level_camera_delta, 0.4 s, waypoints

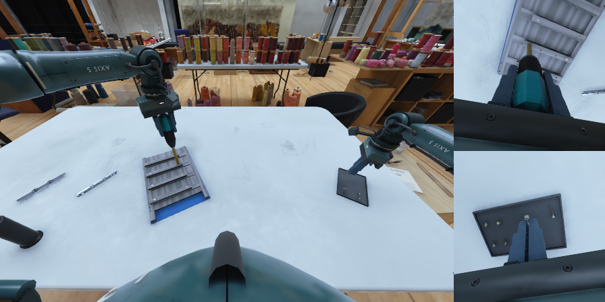R 479 438 376, -14 99 0, 51 8 85, 2. L -203 294 433, 0 100 0, -82 0 -57, 33. Base. Head 0 42. Camera 490, 0 67 74, 100 0 0

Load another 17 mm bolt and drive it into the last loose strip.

R395485499503488531498 L500504500500500500467
